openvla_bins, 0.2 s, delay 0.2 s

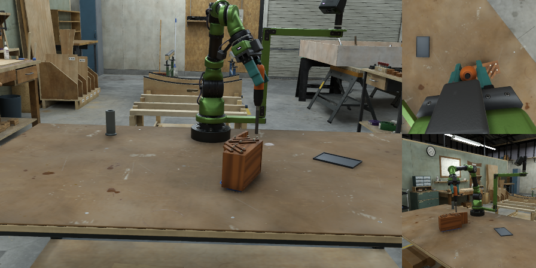R 180 -162 1222, 44 90 -4, -48 20 -86, 34. Camera 473, 3 -96 -26

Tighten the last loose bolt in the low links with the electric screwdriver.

126 132 130 128 128 128 0
